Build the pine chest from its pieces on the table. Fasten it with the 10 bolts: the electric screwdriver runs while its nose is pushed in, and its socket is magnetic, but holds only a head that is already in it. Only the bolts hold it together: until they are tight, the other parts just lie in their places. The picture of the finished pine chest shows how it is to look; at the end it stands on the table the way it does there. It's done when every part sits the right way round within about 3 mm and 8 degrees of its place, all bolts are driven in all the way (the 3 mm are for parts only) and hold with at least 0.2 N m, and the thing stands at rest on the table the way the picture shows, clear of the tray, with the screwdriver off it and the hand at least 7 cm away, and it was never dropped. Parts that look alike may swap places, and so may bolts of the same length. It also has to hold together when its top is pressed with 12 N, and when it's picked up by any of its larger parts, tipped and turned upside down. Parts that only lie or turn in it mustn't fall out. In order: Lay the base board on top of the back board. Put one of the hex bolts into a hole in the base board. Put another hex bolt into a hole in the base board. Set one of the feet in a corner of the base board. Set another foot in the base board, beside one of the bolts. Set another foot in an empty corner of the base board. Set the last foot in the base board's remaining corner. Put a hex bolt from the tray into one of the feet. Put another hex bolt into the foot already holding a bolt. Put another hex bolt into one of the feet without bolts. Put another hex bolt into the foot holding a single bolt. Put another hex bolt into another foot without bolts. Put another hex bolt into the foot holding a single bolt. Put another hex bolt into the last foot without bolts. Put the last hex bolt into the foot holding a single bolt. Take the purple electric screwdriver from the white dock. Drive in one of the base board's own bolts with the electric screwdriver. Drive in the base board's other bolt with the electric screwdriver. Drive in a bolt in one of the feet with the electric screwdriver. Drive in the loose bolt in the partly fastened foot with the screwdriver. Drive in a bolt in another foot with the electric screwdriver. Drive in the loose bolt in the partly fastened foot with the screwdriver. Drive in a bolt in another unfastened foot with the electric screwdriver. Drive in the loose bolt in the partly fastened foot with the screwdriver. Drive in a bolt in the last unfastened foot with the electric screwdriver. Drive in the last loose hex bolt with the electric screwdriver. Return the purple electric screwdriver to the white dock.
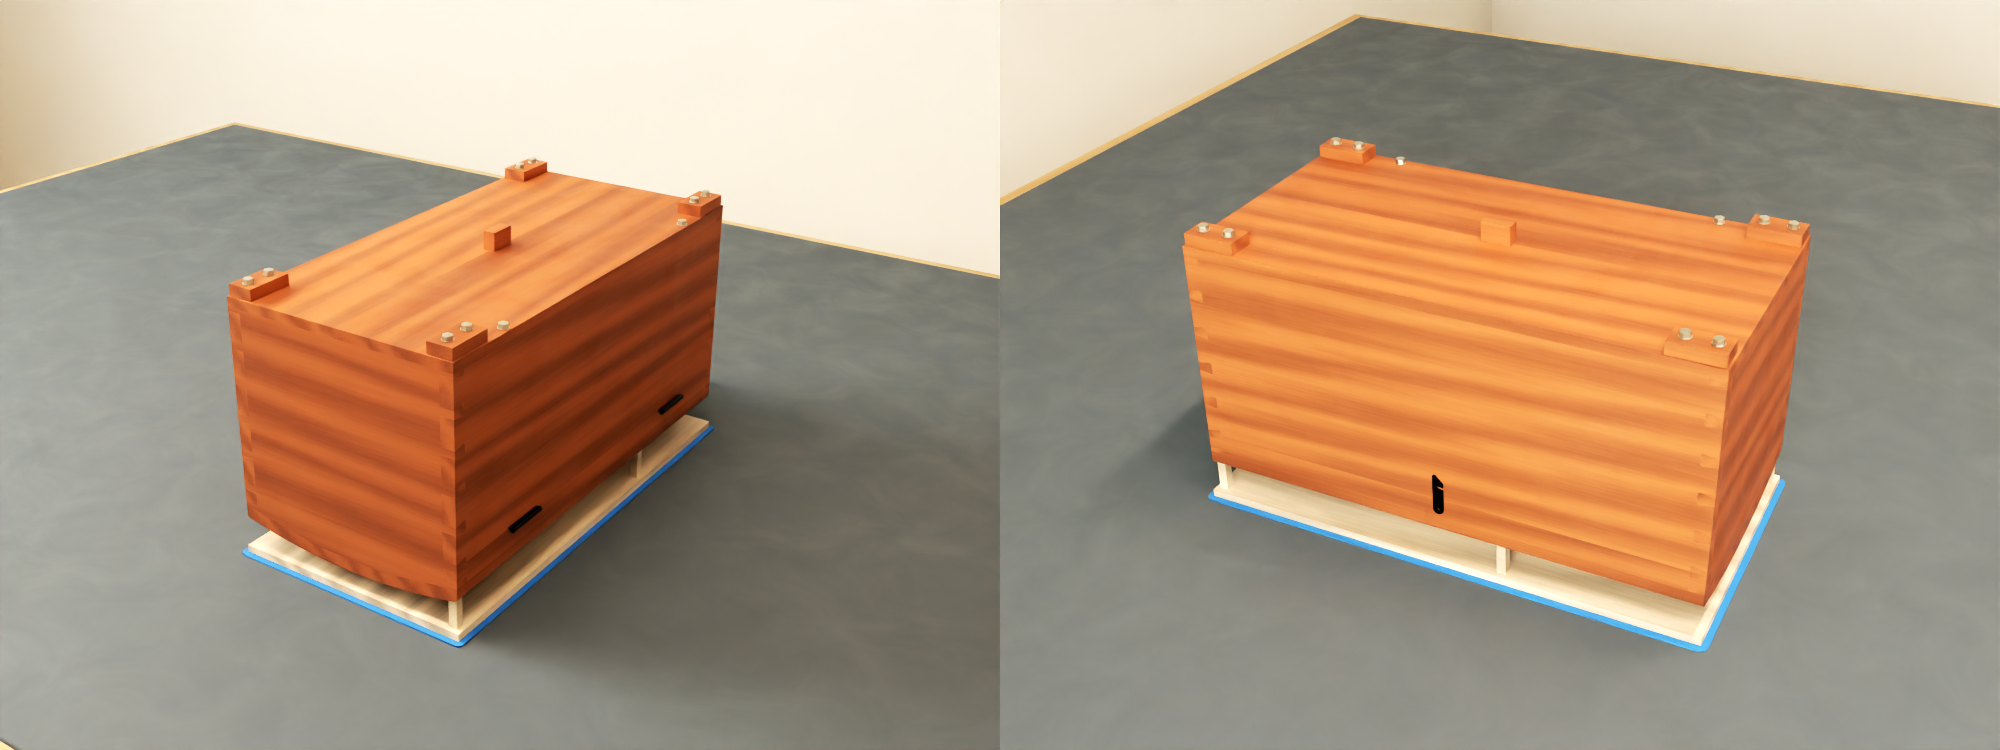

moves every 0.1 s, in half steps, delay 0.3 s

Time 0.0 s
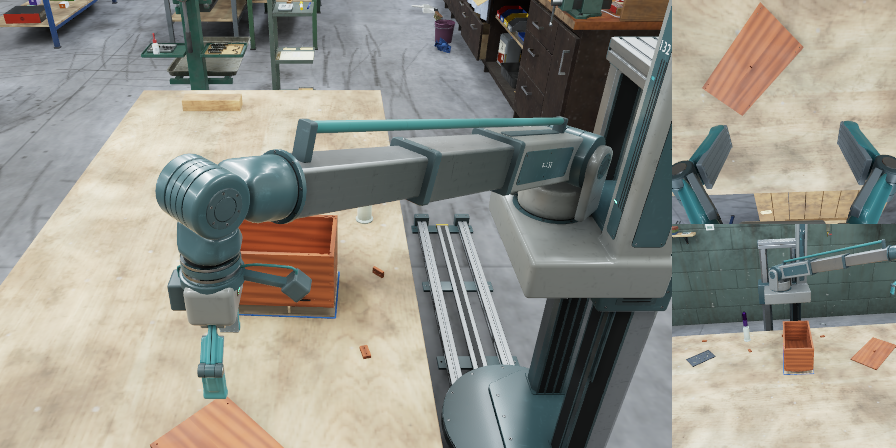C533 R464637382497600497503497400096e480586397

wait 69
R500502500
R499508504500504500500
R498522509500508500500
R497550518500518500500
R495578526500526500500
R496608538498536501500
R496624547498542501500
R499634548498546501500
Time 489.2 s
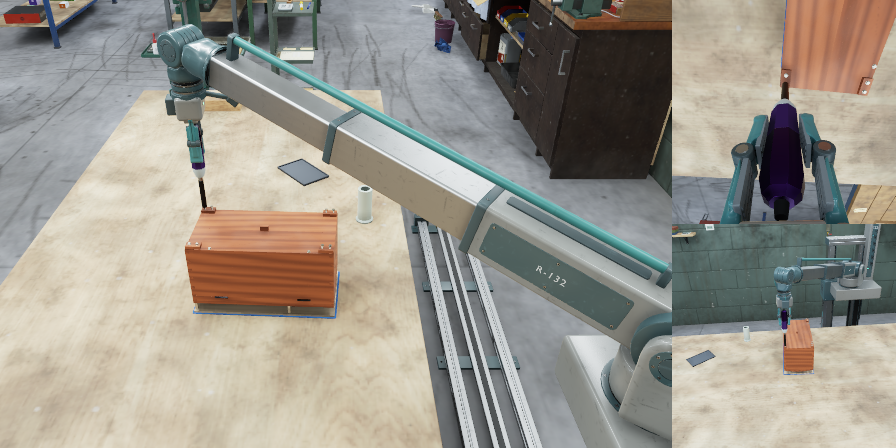C533 R425648545498600500511501401029e444596529

hold
R500514500
hold
hold
hold
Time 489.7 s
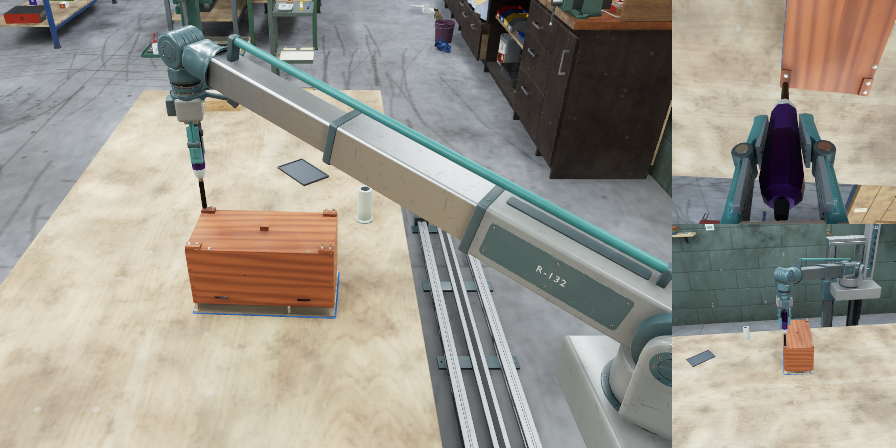C533 R426648545498600500511501401029e444596529

hold
R500514500
hold
hold
hold
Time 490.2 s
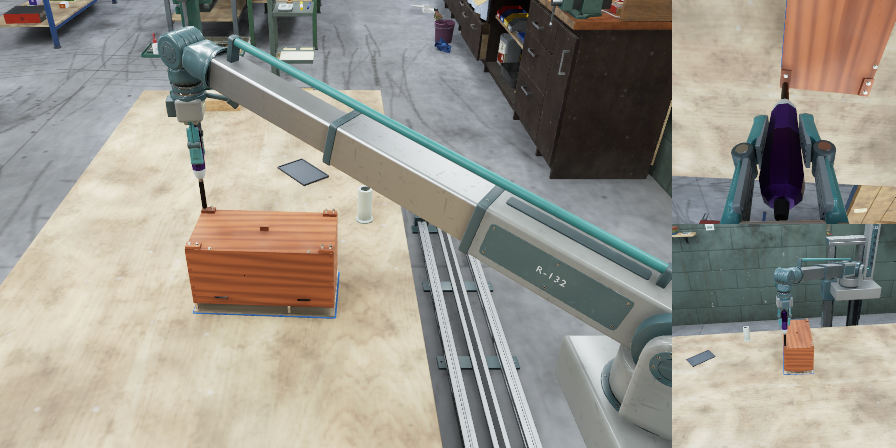C533 R426648545498600500511501401029e444597529

hold
R500514500
hold
hold
hold
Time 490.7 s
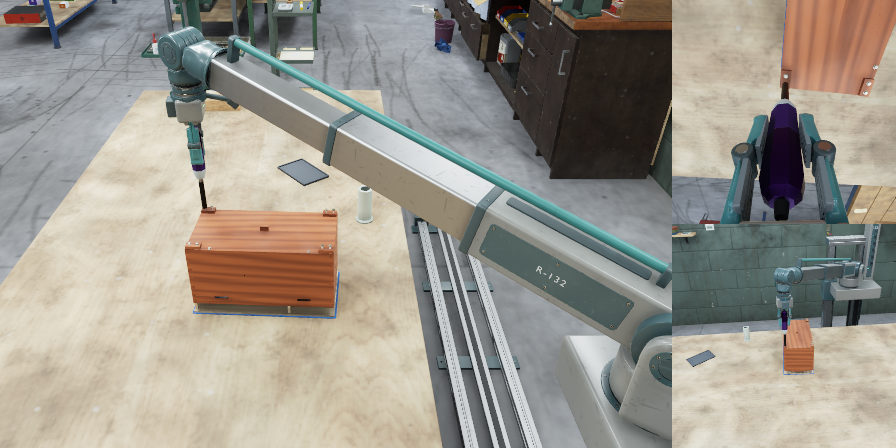C533 R426649545498600501511501401029e444597529

R501514502
hold
hold
R500514500
hold
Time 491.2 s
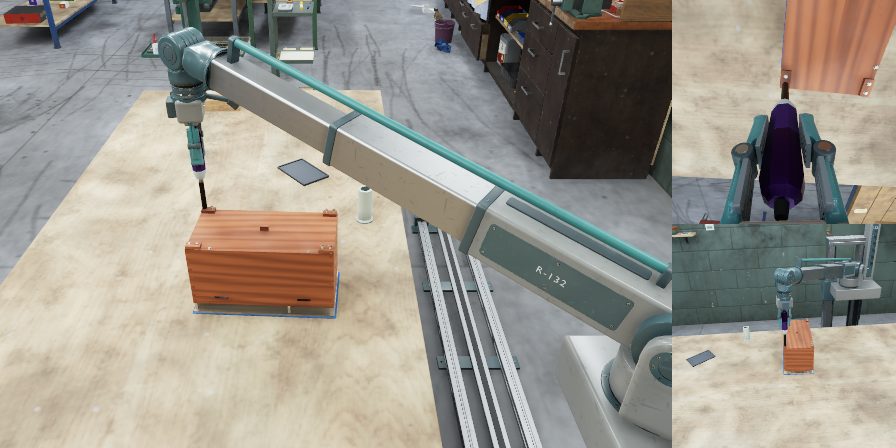C533 R426649545498600501511501401029e444597529

R500514500
hold
hold
R500514500
hold
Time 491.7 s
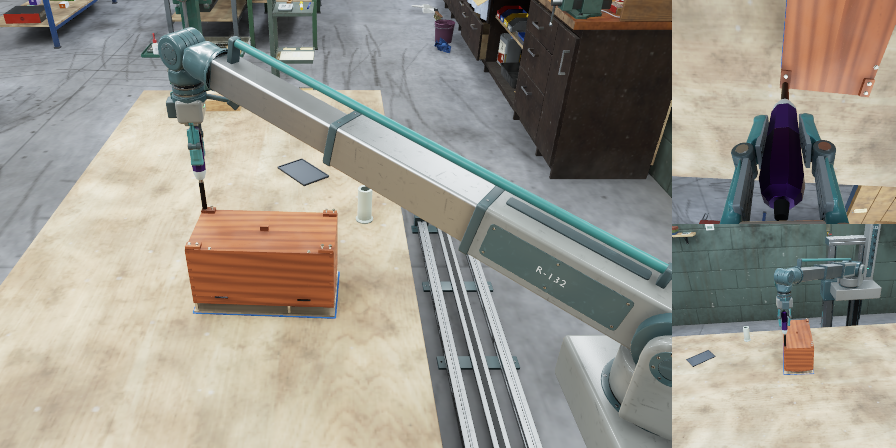C533 R426649545498600500511501401029e444597529

R500514500
hold
hold
R500516500
hold
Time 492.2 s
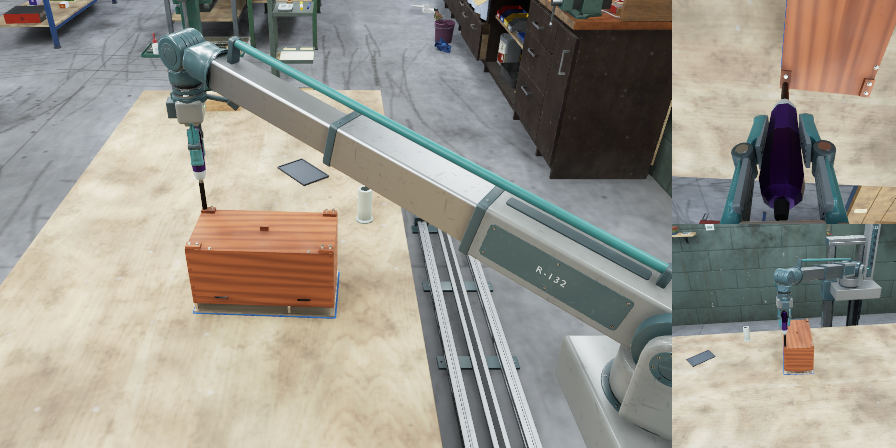C533 R426649545498600500511501401029e444597529

R500514500
hold
hold
hold
hold
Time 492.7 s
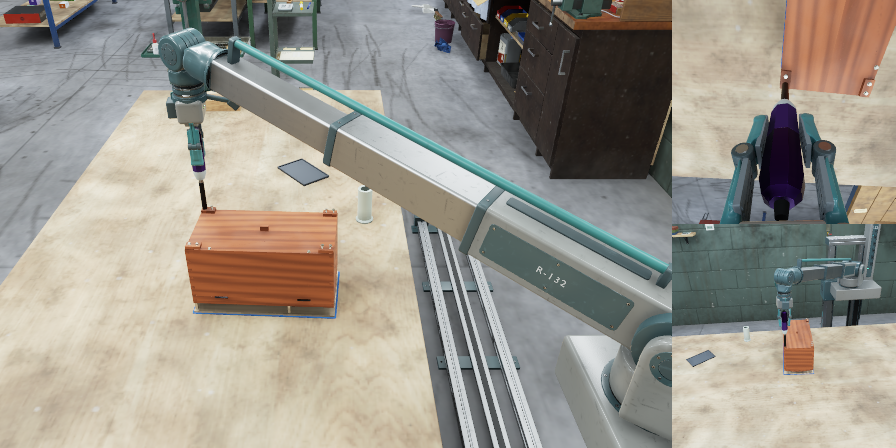C533 R426649545498600501511501401029e444598529

hold
hold
hold
hold
hold
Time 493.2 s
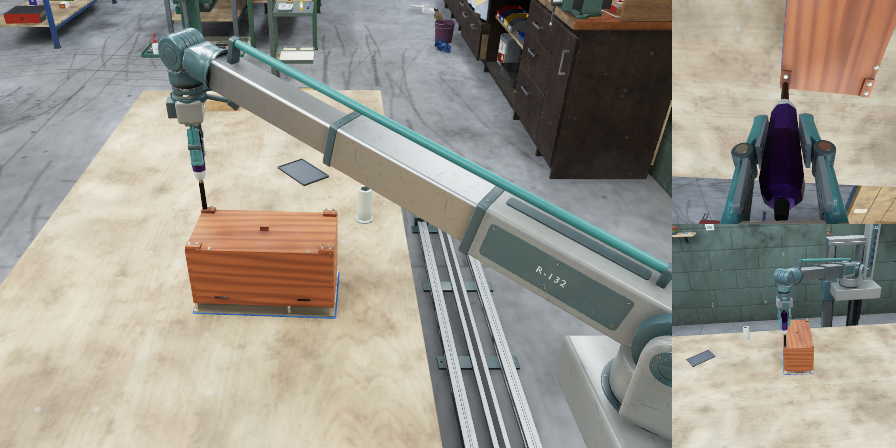C533 R426649545498600501511501401029e444597529

hold
hold
hold
R501510502
R501504502
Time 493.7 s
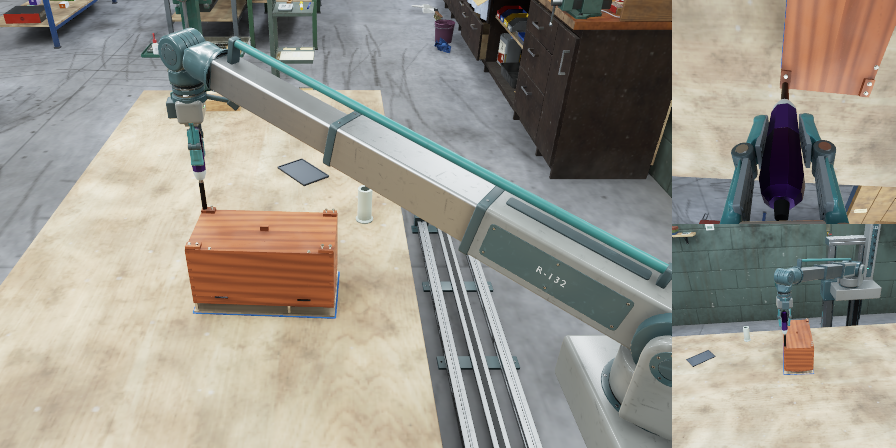C533 R426649545498600501511501401029e444597529

R502494501
R504482501
R510480499
R516480500
R522480498
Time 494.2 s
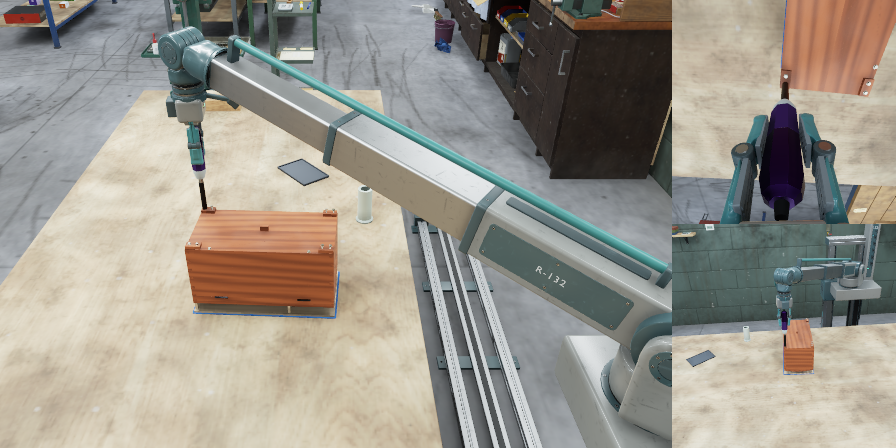C533 R426648545498600500511500401029e444597530

R520488498
R513496501
R509498502
hold
hold
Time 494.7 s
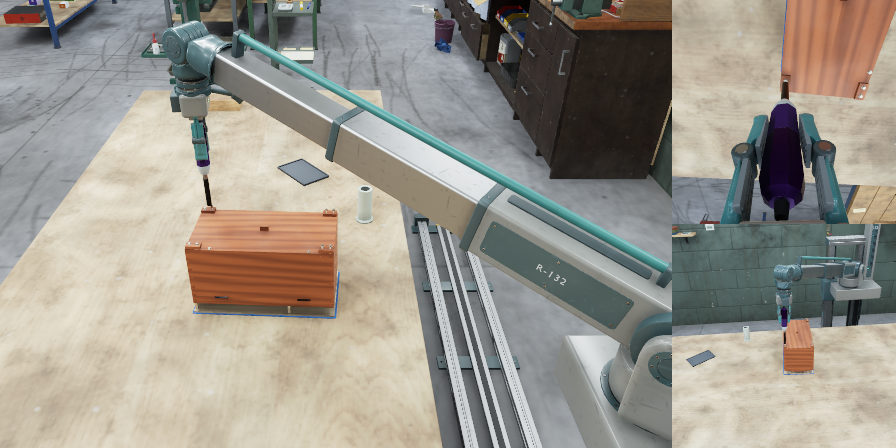C533 R428646545498600500511500401029e446594529

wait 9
R502502499
R501508498
R503512497
R501516498
R502518499
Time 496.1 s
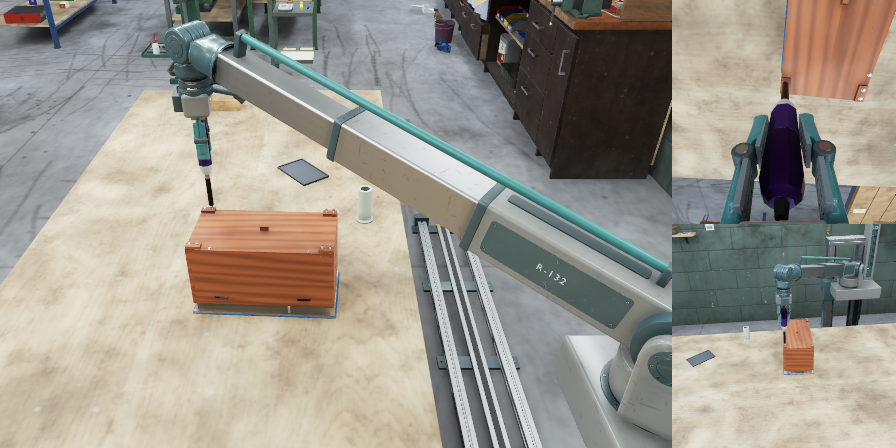C533 R429646545498600500511500401029e448594529

R500516500
hold
R498510501
hold
R500512500
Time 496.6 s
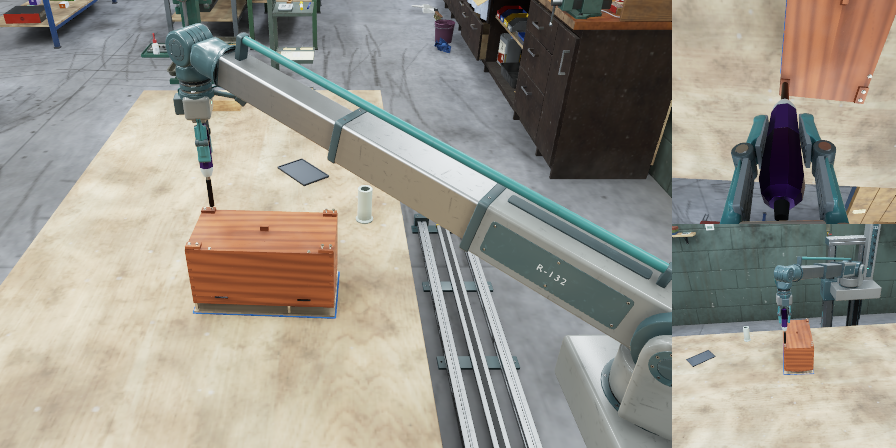C533 R430647545498600500511501401029e448596529

hold
R500512500
hold
hold
R500512500
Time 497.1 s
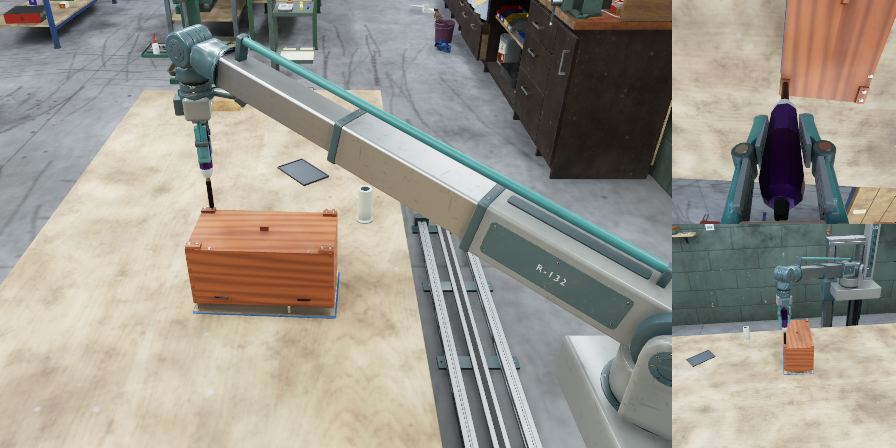C533 R430648545498600500511501401029e448596529

hold
R500514500
hold
hold
hold
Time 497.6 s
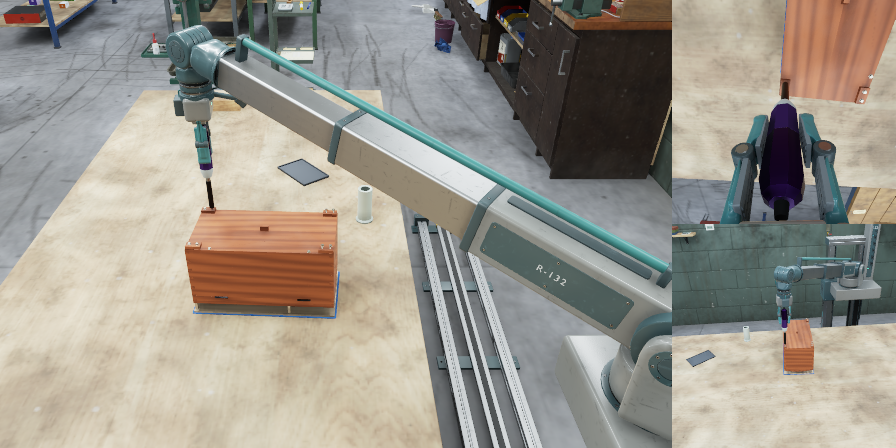C533 R430648545498600501511501401029e448596529

R501512502
R501514502
hold
hold
R500514500
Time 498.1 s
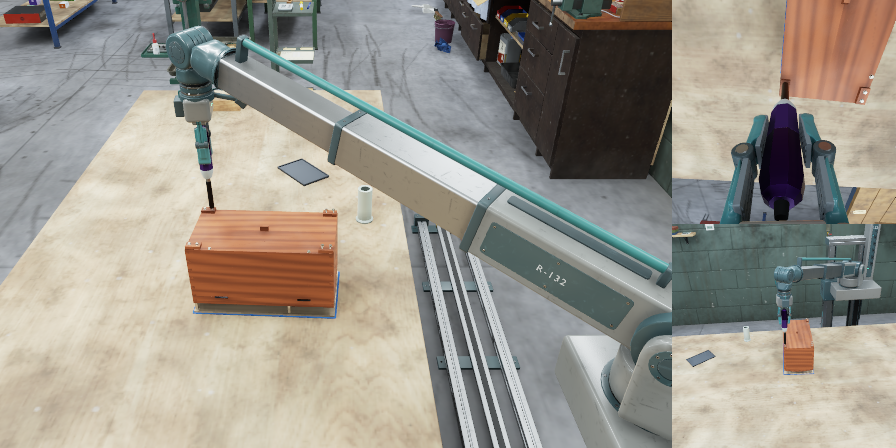C533 R430648545498600501511501401029e448597529

hold
hold
R500514500
hold
hold
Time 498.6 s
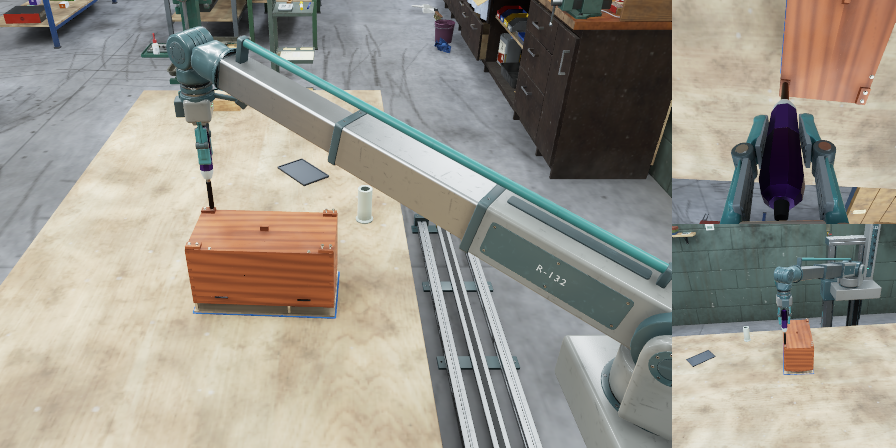C533 R430649545498600500511501401029e448597529

R500514500
hold
hold
R501514502
hold
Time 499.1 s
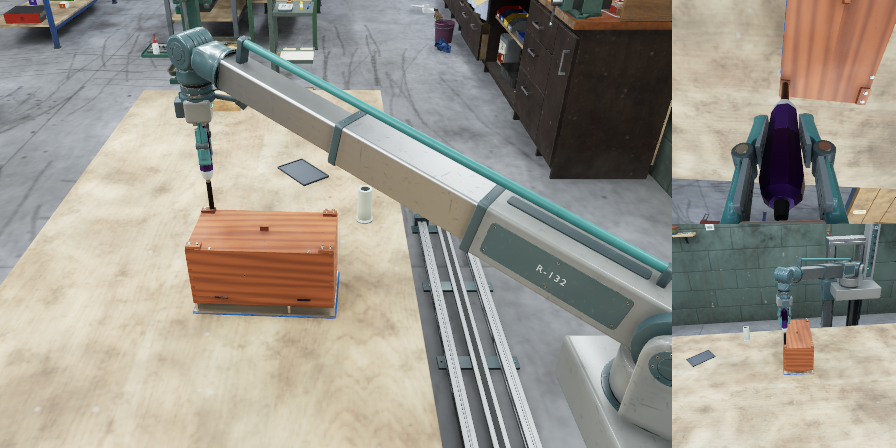C533 R430649545498600501511501401029e448597529

hold
R498514501
hold
R500514500
hold
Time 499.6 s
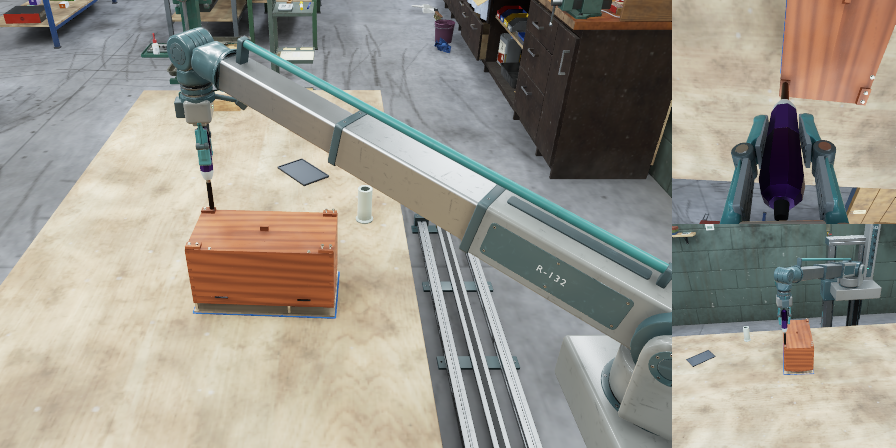C533 R430649545497600500511501401029e448597529

R500514500
hold
hold
R500516500
hold
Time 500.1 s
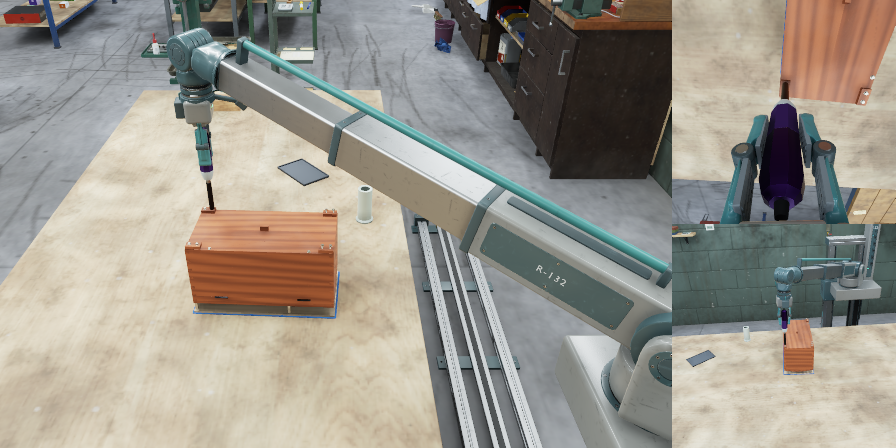C533 R430649545498600500511501401029e448597529

hold
hold
hold
hold
R498514501
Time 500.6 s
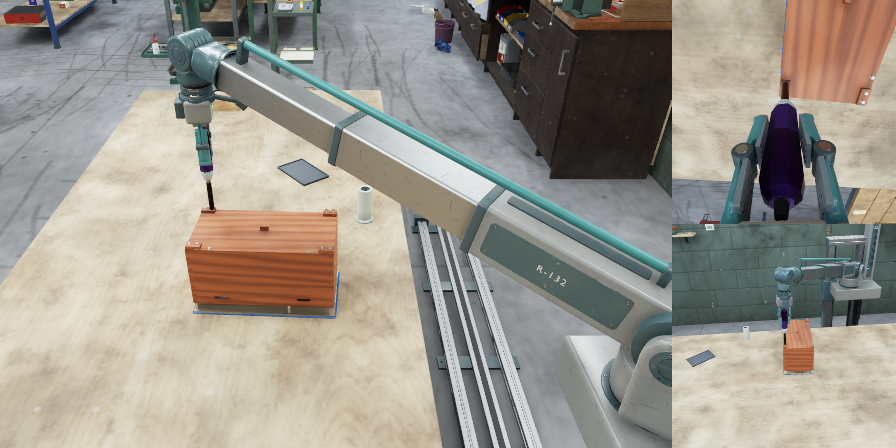C533 R430649545497600501511501401029e448598529

hold
hold
hold
hold
hold
hold
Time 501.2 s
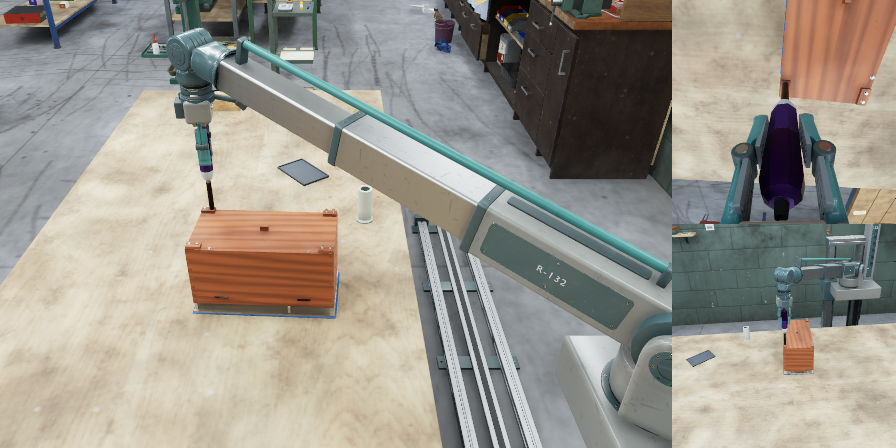C533 R430649545498600500511501401029e448598529

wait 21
R501514502
R501512502
R500506500
R501496498
R505486495
R516480489
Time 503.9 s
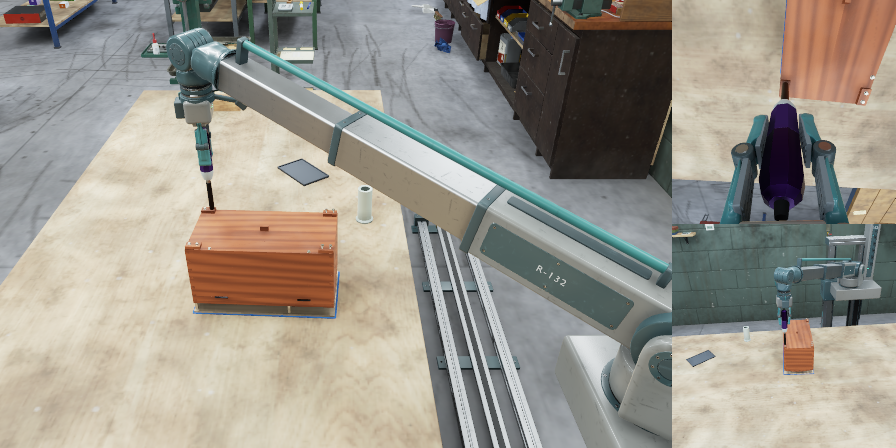C533 R430649545498600500511501401029e448598529

R533476478
R563472457497500497500
R588474442
R600484435
R609488430
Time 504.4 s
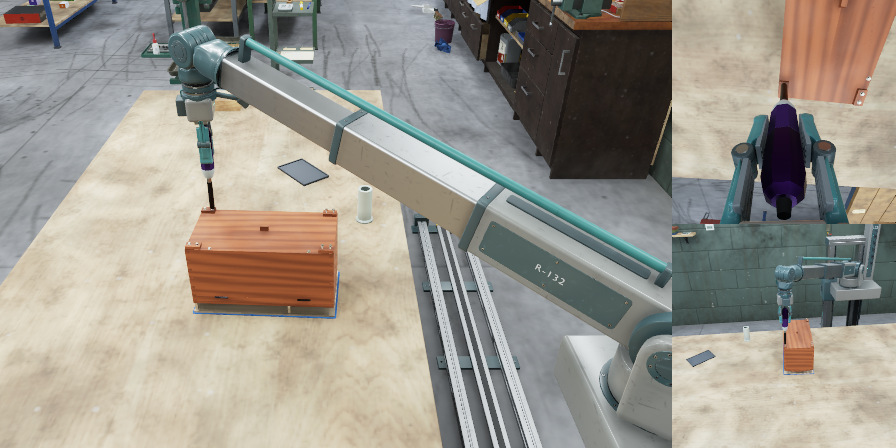C533 R432647543498600501511501401029e450596527

R616486426498498499500
R618484425
R614482424
R612482425
R614486424500500500500
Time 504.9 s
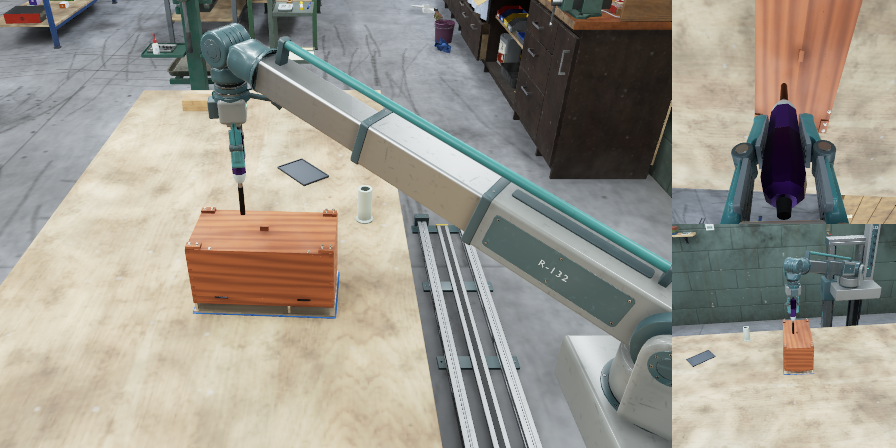C533 R452644531499600499512500401029e467593516

R616490424
R618494425
R611498429
R594502442500500500500
R571504455
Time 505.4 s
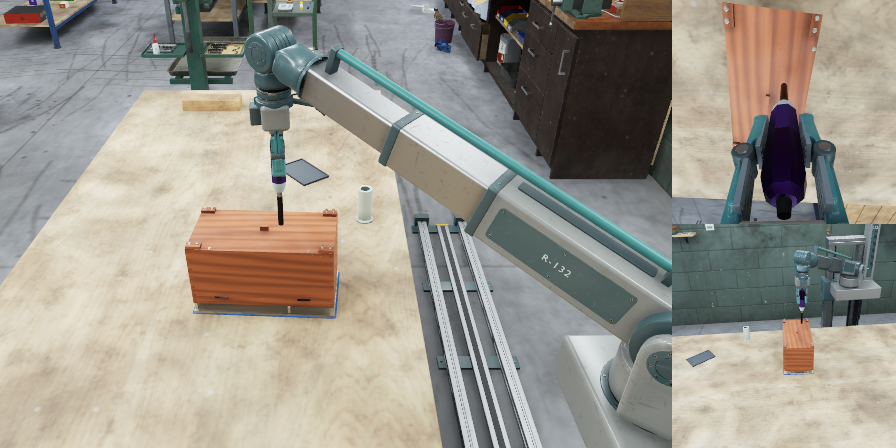C533 R474641516499600499512499401029e489591502

R544506473
R525506485
hold
R506502498
hold
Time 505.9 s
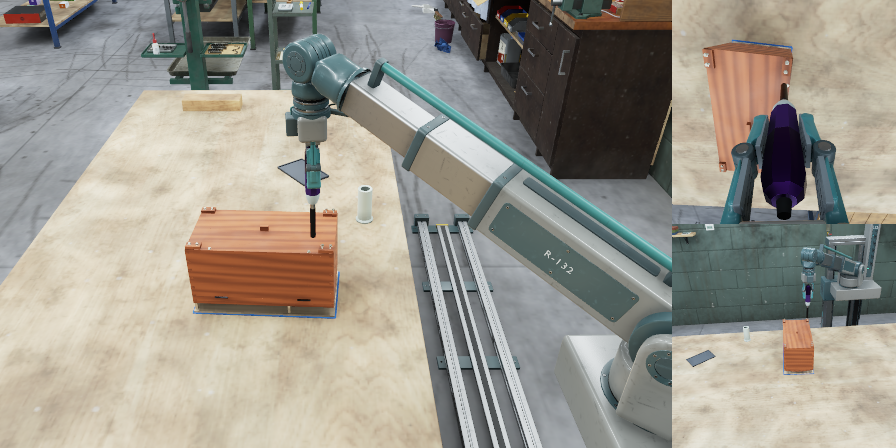C533 R489642506498600499512500401029e505592491

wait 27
R504500499
R506502500
R513506501
R517508501
R517512501
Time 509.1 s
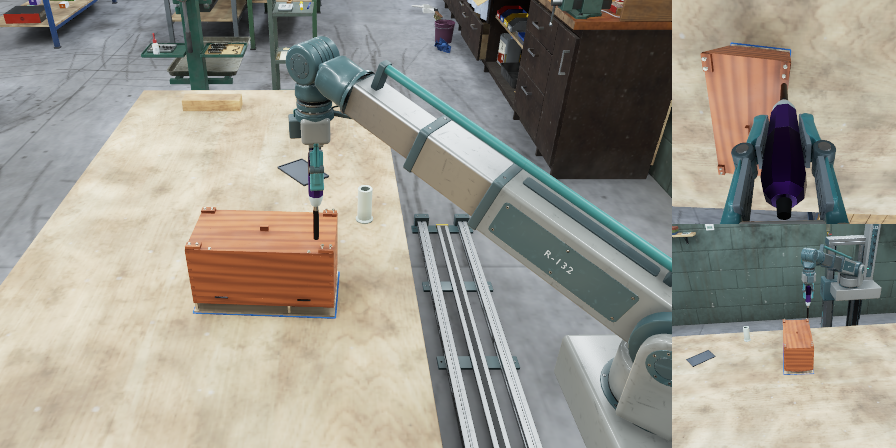C533 R490643506499600499512499401029e507593490

R513512501
R506510500
R504506501
R502504499
hold
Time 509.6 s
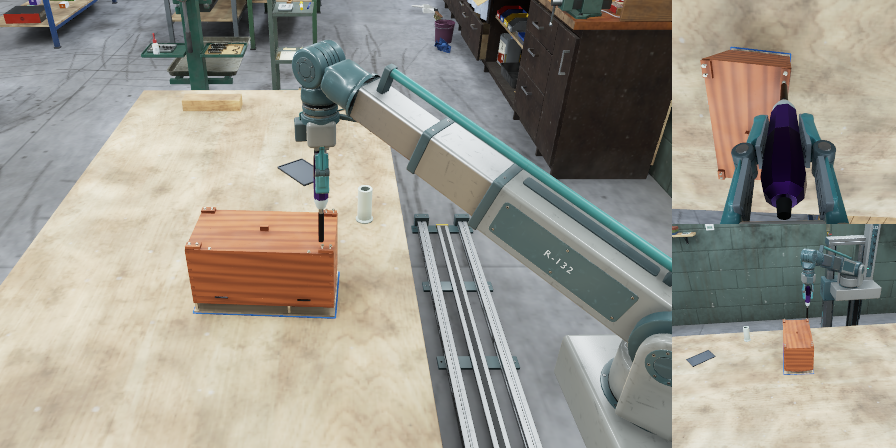C533 R492644506499600499512499401029e509595490

hold
R500498500
hold
hold
hold
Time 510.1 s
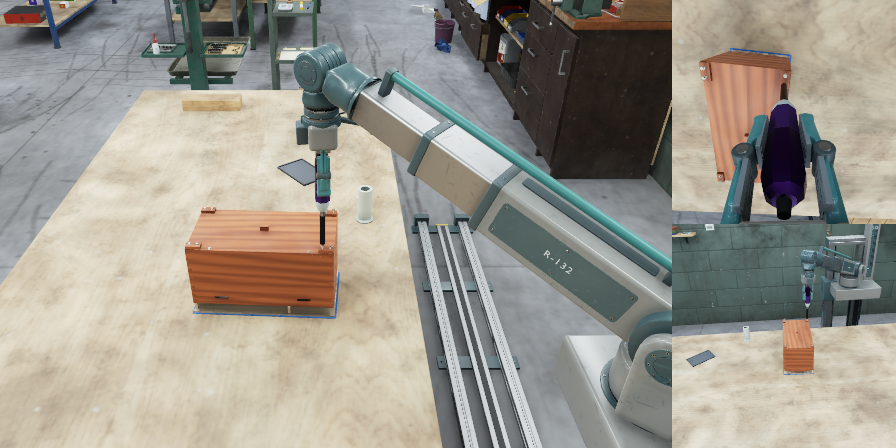C533 R493646506499600499512499401029e510596490

hold
R500502500
R500506500
R500508500
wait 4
R500498500
